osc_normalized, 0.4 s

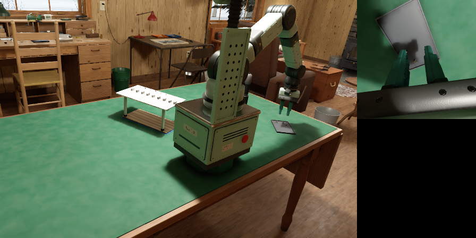R 30 -558 846, -2 4 -100, 84 55 1, 28. Camera -661 738 1392, 69 -58 -42, -61 -79 8

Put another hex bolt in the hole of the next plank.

[-0.102, -0.122, -0.206, -0.006, 0.003, -0.002, 0.40]
